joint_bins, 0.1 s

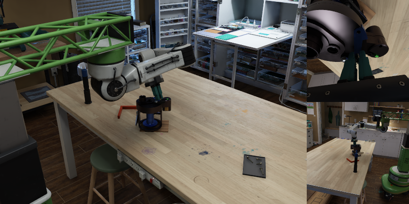R joints 16 97 -106 89 -88 100 -13, 760 146 176, -6 -44 -90, 99 -10 -2, 11. Torso joints 394. Base. Camera -337 -894 896, 64 63 -44, 69 -72 -2

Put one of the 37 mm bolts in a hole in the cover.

128 128 128 128 128 128 128 0 128 128 128 128
